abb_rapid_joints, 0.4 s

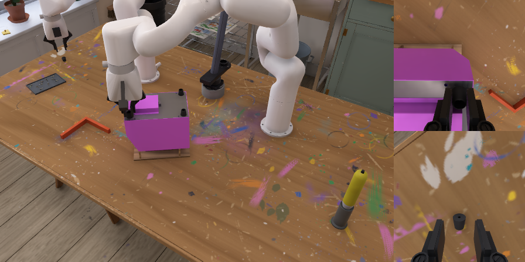R joints -72 9 -3 135 -8 32 54, 168 -772 78, -6 -9 -99, -85 53 0, 34. L joints 29 18 12 95 -4 67 81, 495 -25 224, 0 0 -100, 63 -77 0, 16. Camera 1132 649 928, -63 -41 -66, -55 84 1
T_ROB_R: MoveAbsJ [-72.3,9.0,-2.6,134.9,-8.4,32.0,53.7], vmax, fine, tool0;
T_ROB_R: g_MoveTo 34.1;
T_ROB_L: MoveAbsJ [28.8,18.0,12.0,95.0,-3.8,67.4,81.1], vmax, fine, tool0;
T_ROB_L: g_MoveTo 15.8;

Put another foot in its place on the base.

T_ROB_R: MoveAbsJ [-74.5,10.3,-0.7,135.3,-9.9,29.9,54.9], vmax, fine, tool0;
T_ROB_L: MoveAbsJ [28.8,18.3,11.9,95.7,-3.8,66.3,81.0], vmax, fine, tool0;
T_ROB_L: g_MoveTo 0.2;
